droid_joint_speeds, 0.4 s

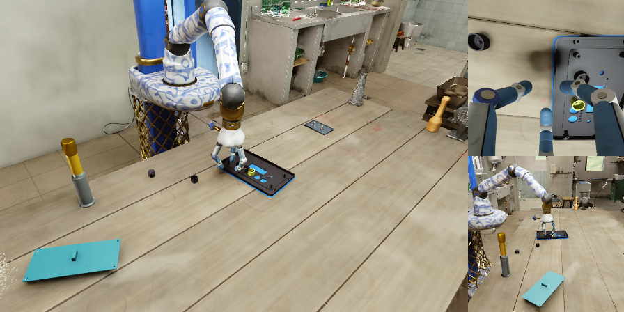R joints 4 55 -19 78 21 50 -96, 598 -154 60, 0 0 -100, 39 92 0, 45, tips 0 -31 147, 26 15 146, -27 15 147. Torso joints 529. Base. Camera 1226 -725 679, -60 56 -57, 66 75 4

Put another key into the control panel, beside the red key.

[0.37, -0.07, 0.05, 0.14, -0.04, -0.09, -0.35, 0.68, 0.000, 0.000, 0.000, 0.000, 0.000, 0.000, 0.000, 0.000, 0.000, 0.000, 0.000, 0.000, 0.000]
